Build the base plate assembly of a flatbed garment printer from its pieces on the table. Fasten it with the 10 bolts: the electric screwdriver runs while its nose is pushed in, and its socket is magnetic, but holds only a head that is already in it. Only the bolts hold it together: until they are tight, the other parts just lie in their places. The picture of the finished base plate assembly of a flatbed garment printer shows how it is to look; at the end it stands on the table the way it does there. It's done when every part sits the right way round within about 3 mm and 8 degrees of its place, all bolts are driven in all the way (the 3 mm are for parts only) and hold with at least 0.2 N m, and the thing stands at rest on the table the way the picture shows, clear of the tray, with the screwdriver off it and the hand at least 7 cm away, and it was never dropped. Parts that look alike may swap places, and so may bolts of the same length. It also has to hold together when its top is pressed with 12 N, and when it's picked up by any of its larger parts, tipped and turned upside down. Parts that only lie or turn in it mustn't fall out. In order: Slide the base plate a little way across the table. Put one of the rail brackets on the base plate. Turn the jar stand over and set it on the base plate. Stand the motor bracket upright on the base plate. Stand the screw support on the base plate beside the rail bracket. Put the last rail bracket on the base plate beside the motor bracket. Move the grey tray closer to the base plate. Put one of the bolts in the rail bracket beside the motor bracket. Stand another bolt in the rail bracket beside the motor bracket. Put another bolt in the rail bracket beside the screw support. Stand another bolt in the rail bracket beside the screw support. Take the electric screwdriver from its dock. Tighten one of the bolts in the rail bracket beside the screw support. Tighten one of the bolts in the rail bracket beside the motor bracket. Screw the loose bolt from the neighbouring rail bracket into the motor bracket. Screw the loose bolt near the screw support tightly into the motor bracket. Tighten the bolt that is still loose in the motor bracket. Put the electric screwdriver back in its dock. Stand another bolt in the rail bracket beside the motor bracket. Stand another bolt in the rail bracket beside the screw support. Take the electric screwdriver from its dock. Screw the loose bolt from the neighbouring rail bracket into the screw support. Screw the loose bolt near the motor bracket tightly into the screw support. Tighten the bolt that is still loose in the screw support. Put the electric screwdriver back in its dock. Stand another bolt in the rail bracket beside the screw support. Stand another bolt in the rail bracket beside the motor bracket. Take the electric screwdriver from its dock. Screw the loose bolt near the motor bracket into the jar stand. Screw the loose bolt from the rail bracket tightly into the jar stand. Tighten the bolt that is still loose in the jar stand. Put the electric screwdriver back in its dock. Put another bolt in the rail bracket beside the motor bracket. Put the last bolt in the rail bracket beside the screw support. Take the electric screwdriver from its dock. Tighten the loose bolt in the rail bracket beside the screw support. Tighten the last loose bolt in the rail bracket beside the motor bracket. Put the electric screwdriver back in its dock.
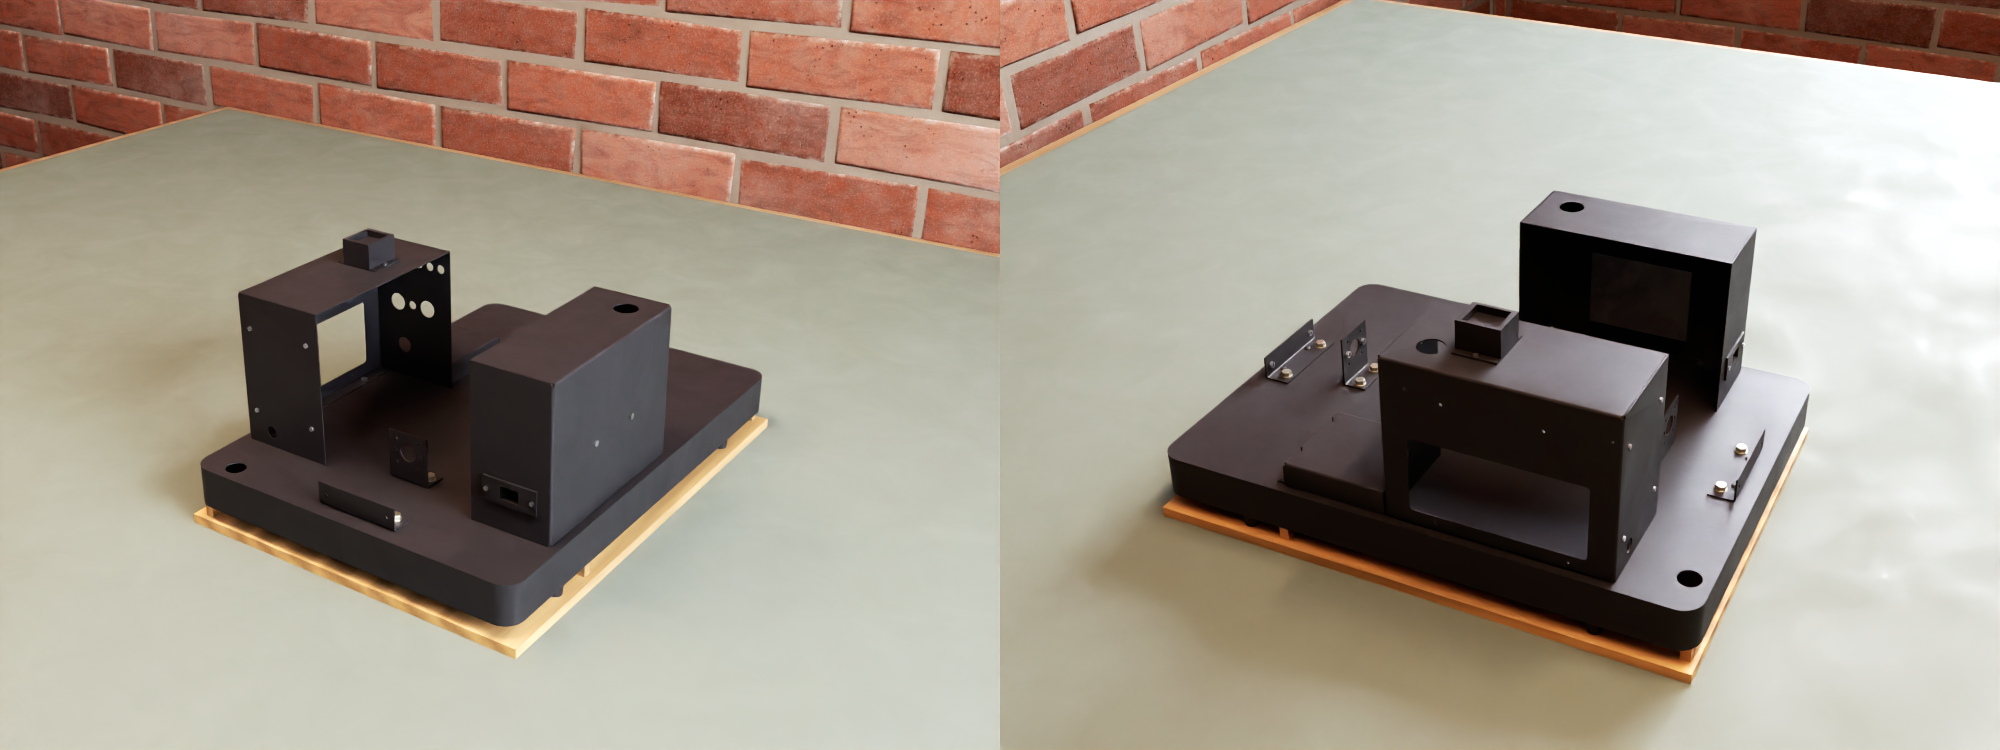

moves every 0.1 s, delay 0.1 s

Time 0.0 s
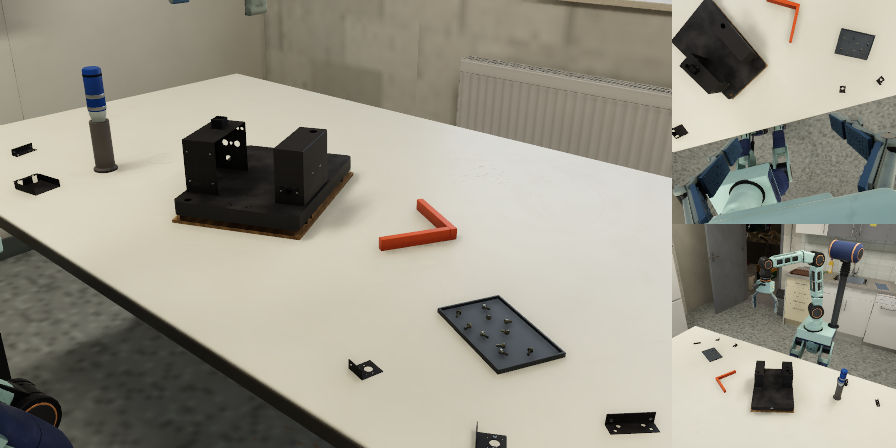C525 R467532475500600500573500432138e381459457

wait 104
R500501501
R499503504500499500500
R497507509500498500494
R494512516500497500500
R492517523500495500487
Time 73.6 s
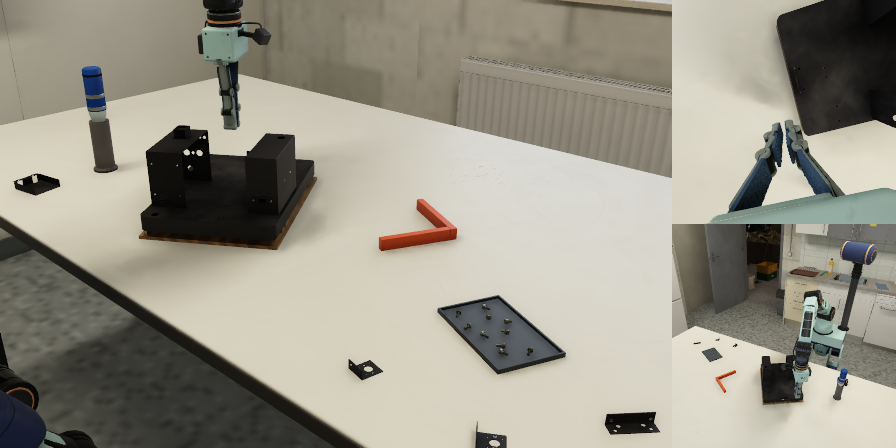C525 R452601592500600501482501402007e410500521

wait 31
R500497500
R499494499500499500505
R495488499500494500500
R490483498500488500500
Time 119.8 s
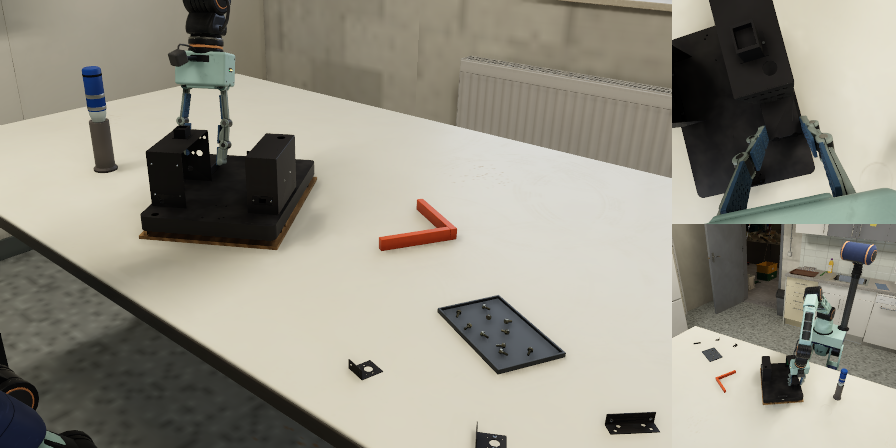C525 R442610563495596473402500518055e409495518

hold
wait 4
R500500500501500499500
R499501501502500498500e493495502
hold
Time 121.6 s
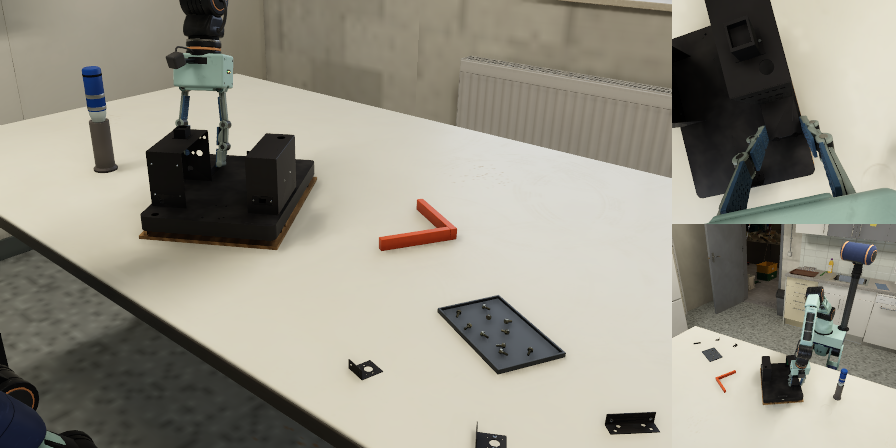C525 R442610564496596473402502518055e407495519

hold
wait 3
R500502500
R500504500
hold
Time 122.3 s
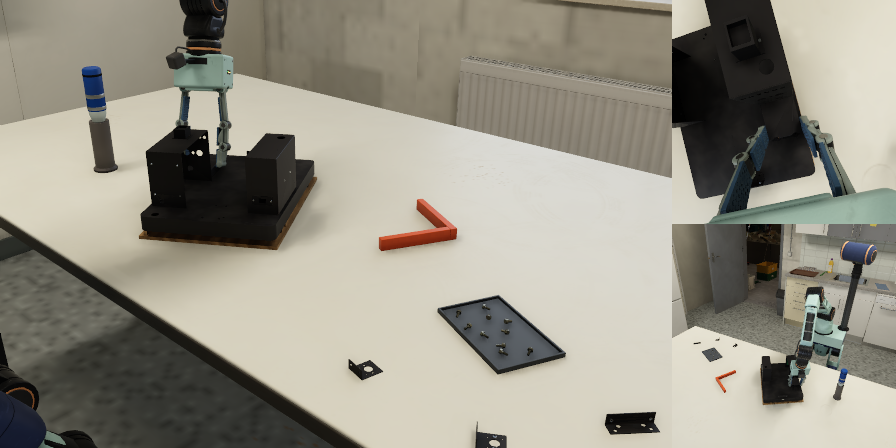C525 R442611564496596473402502518055e407495519

hold
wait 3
R500501500499500500514
R500501500499500500506
hold
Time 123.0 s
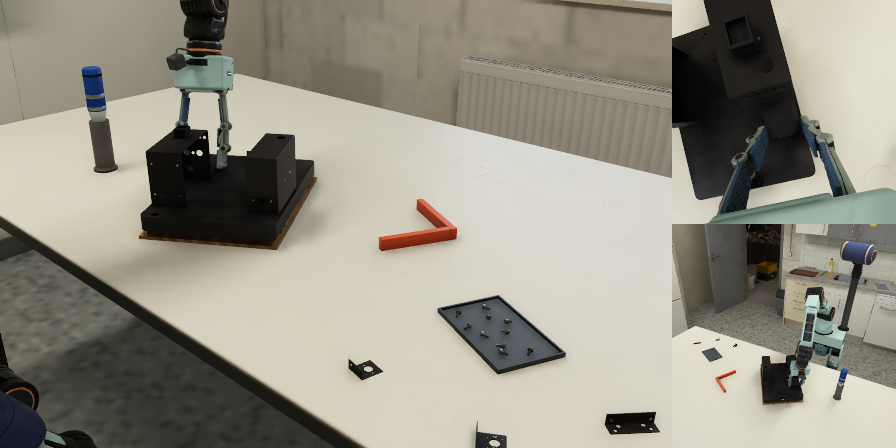C525 R442611564496596472402502518061e407496520

hold
hold
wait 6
R500498500
R500495500
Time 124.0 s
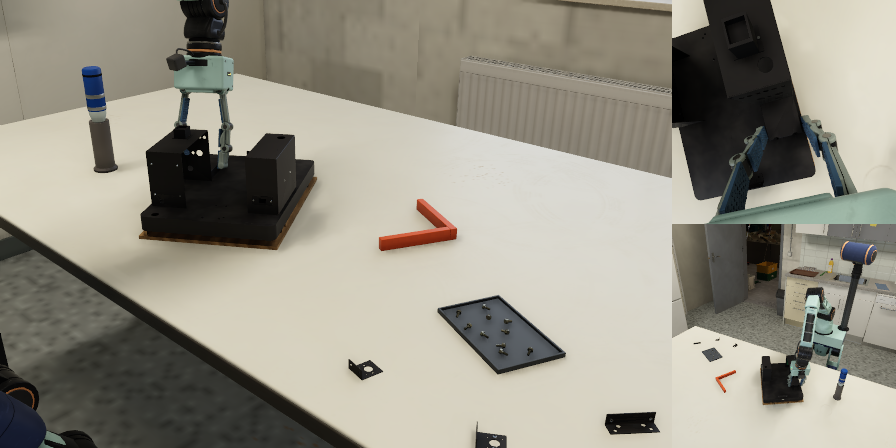C525 R442611564496596472402502518061e407496520

R500495500
hold
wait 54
R500499500
R500496500
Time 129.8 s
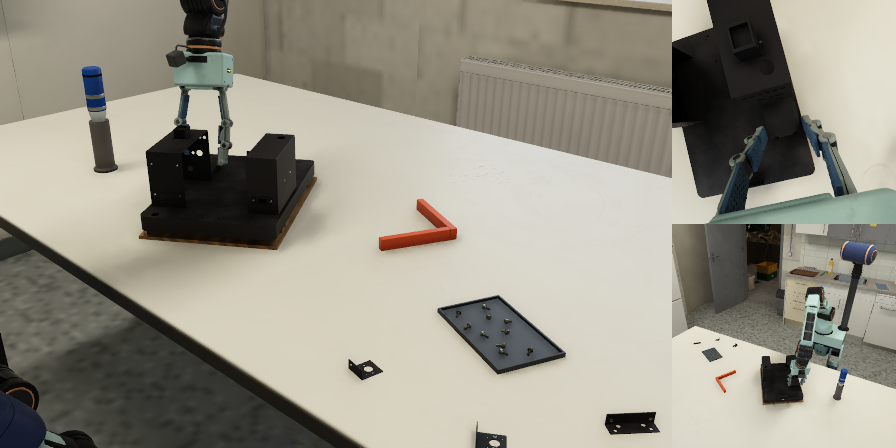C525 R442609564496596472402502518061e407495519

R500491500501500501500
R501483499
R501476499500500501500
R499471500
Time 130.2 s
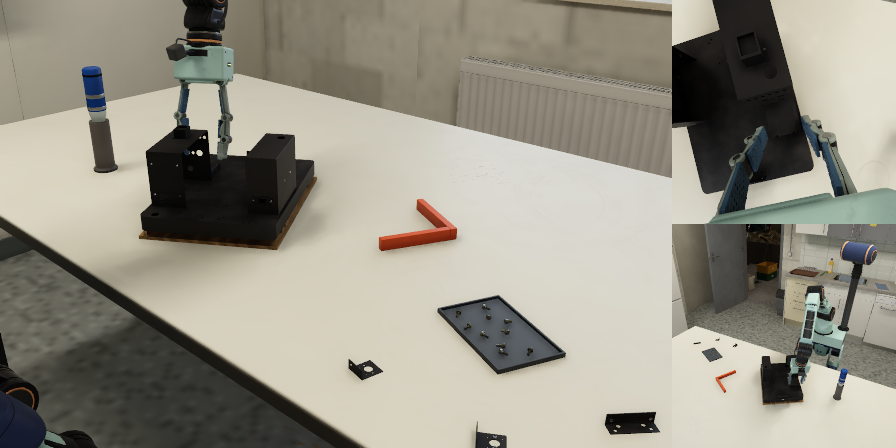C525 R442604563495596473402501519061e405492517

R498467500
R499465501
R500465501
R500470501e496492493
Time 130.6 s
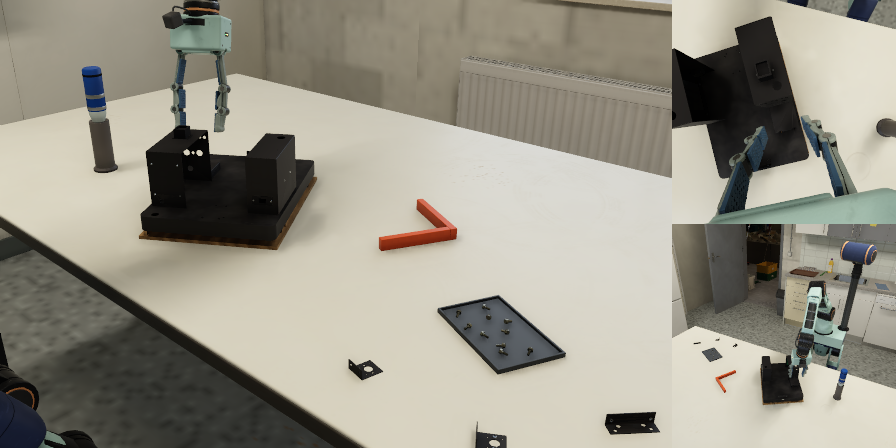C525 R442589564495596473402500518061e401486514

R500475500
R501483499
R500490499
R500495500
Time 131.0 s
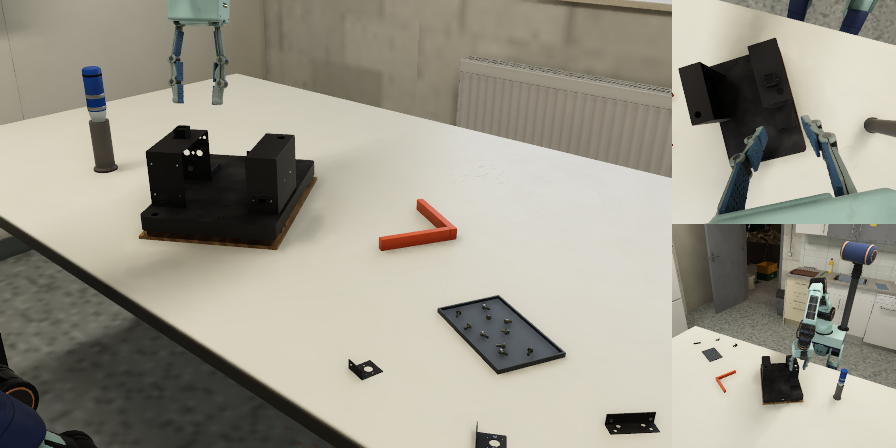C525 R442580563495596473402500518061e400484512

hold
hold
hold
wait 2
B500497500
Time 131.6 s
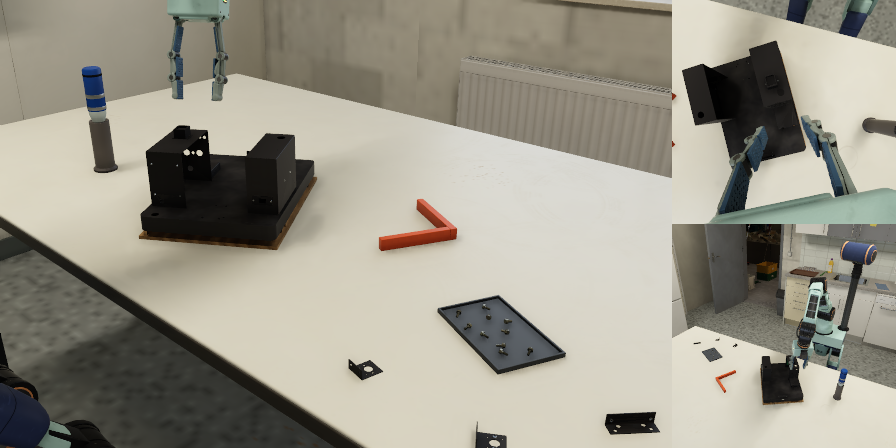C525 R442579563495596473402500518061e400484513

B500494500
B500490500
B500487500
B500483500
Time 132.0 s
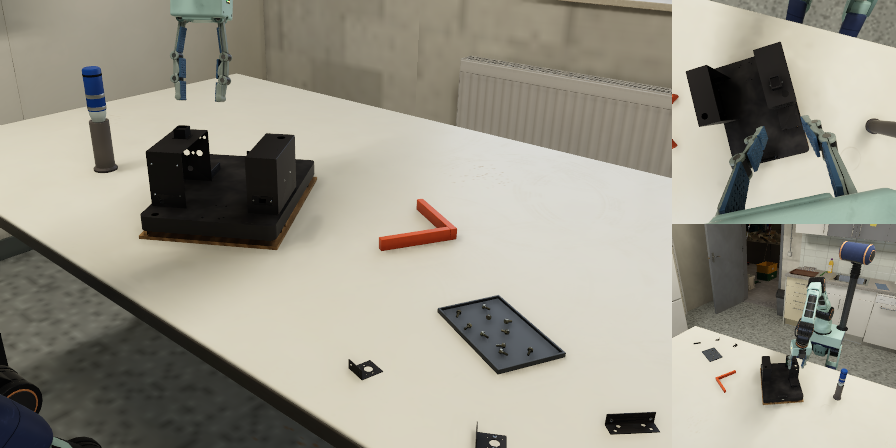C525 R445579560495596473402500518061e403484510

B500480500
B500478500
B500475500
B500473500
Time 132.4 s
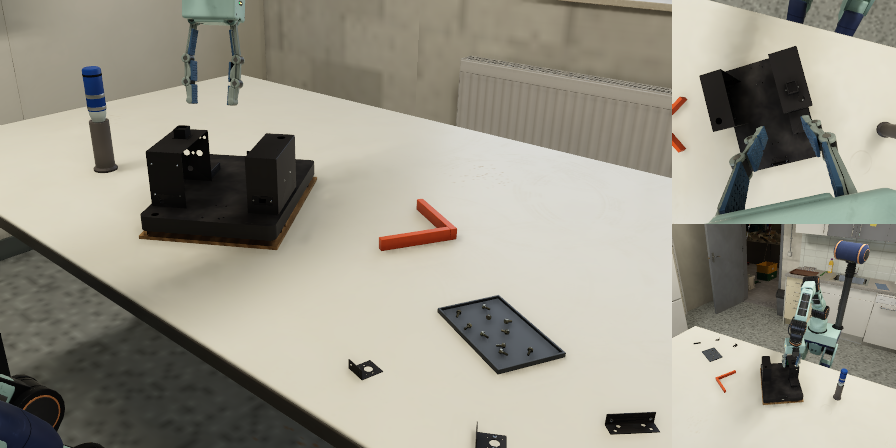C525 R453579553495596473402500518061e410484503

B500470499
B500468499
B500466500
B500465500
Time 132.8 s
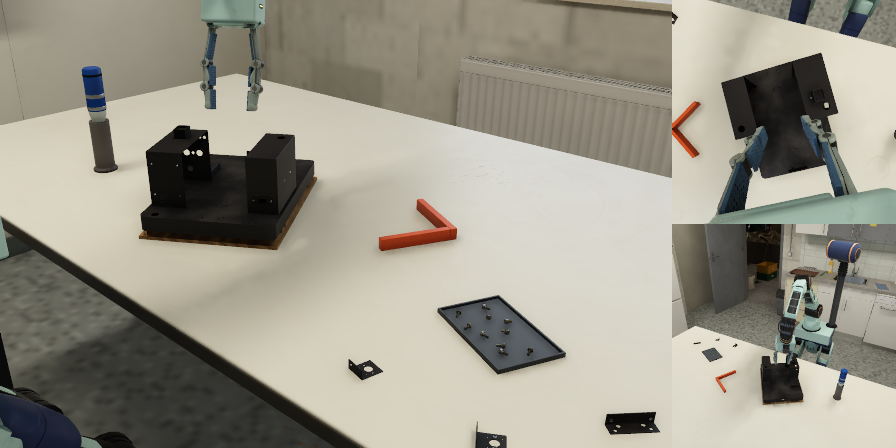C525 R462579545495596473402500519061e420484494

B500464500
B500462500
B500461500
B500462499
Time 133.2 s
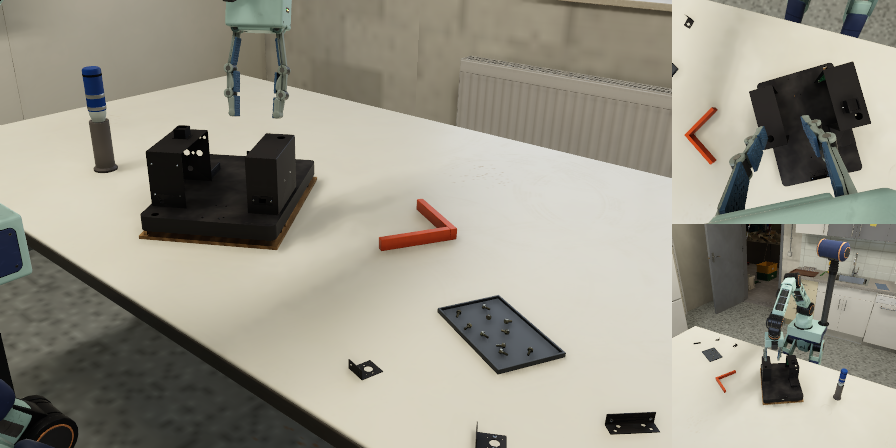C525 R474579533495596473402500519061e432484482

R500500500 B500462499
B500462500
B500462500
B500463500
